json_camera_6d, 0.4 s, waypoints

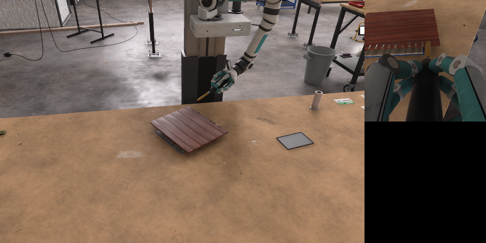R 189 -191 1617, -73 62 -28, -10 31 95, 27, tips 0 -20 146, 21 -7 147, 14 18 147, -13 18 146, -19 -6 146. Base. Camera 864, 0 -83 -56
{"arm": {"position": [0.189, -0.191, 1.617], "rotation": [-0.672, -0.722, 0.164, -0.102, 0.309, 0.946], "gripper": 0.027, "thumb": [0.000, -0.020, 0.146], "index": [0.021, -0.007, 0.147], "middle": [0.014, 0.018, 0.147], "ring": [-0.013, 0.018, 0.146], "little": [-0.019, -0.006, 0.146]}, "base": [0.000, 0.000, 0.000]}

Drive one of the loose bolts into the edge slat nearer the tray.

{"arm": {"position": [0.199, -0.181, 1.648], "rotation": [-0.385, -0.840, -0.382, -0.521, -0.144, 0.841], "gripper": 0.013, "thumb": [0.001, 0.002, 0.133], "index": [-0.011, 0.008, 0.122], "middle": [-0.004, -0.014, 0.120], "ring": [0.009, -0.007, 0.122], "little": [0.007, 0.002, 0.128]}, "base": [0.000, 0.000, 0.000]}
